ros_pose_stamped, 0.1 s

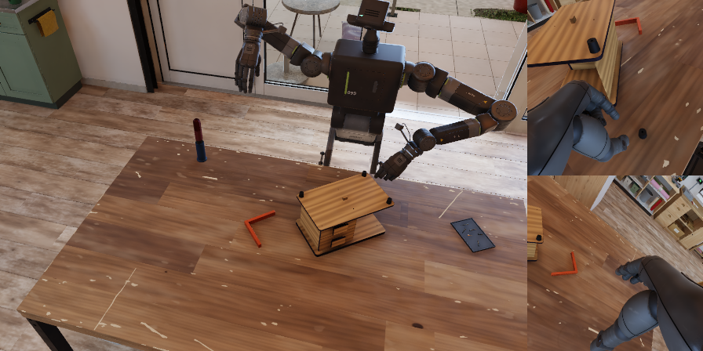R 366 -387 1246, 0 0 -100, 100 0 0, 96, tips 15 -12 123, 21 106 124, 4 106 125, -13 107 122, -28 104 102. L 315 129 866, -21 -36 -91, -87 49 1, 14, tips 15 -26 124, 15 -67 125, 6 -43 74, -10 -40 66, -21 -39 59. Base. Camera 1674 23 2065, -70 -20 -69, -27 96 -1
right_pose: {position: {x: 0.3664, y: -0.3871, z: 1.2464}, orientation: {x: -0.707, y: -0.707, z: -0.002, w: 0.000}}
right_gripper: {position: 0.0960}
right_thumb: {thumb_x: 0.0149, thumb_y: -0.0120, thumb_z: 0.1231}
right_index: {index_x: 0.0211, index_y: 0.1057, index_z: 0.1242}
right_middle: {middle_x: 0.0039, middle_y: 0.1062, middle_z: 0.1253}
right_ring: {ring_x: -0.0126, ring_y: 0.1067, ring_z: 0.1216}
right_little: {little_x: -0.0282, little_y: 0.1044, little_z: 0.1022}
left_pose: {position: {x: 0.3154, y: 0.1294, z: 0.8656}, orientation: {x: 0.494, y: -0.842, z: 0.106, w: 0.188}}
left_gripper: {position: 0.0141}
left_thumb: {thumb_x: 0.0152, thumb_y: -0.0262, thumb_z: 0.1243}
left_index: {index_x: 0.0154, index_y: -0.0673, index_z: 0.1249}
left_middle: {middle_x: 0.0062, middle_y: -0.0434, middle_z: 0.0738}
left_ring: {ring_x: -0.0099, ring_y: -0.0402, ring_z: 0.0657}
left_little: {little_x: -0.0215, little_y: -0.0390, little_z: 0.0590}
base: {forward: 0.0000, left: 0.0000, turn_left: 0.000}

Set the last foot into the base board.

right_pose: {position: {x: 0.3663, y: -0.3867, z: 1.2465}, orientation: {x: -0.707, y: -0.707, z: -0.001, w: 0.001}}
right_thumb: {thumb_x: 0.0149, thumb_y: -0.0119, thumb_z: 0.1231}
left_pose: {position: {x: 0.3211, y: 0.1386, z: 0.8373}, orientation: {x: 0.491, y: -0.843, z: 0.110, w: 0.188}}
left_gripper: {position: 0.0148}
left_thumb: {thumb_x: 0.0153, thumb_y: -0.0258, thumb_z: 0.1243}
left_index: {index_x: 0.0153, index_y: -0.0679, index_z: 0.1248}
left_middle: {middle_x: 0.0062, middle_y: -0.0435, middle_z: 0.0747}
left_ring: {ring_x: -0.0099, ring_y: -0.0400, ring_z: 0.0662}
left_little: {little_x: -0.0215, little_y: -0.0391, little_z: 0.0598}
base: {forward: -0.0002, left: 0.0000, turn_left: 0.000}
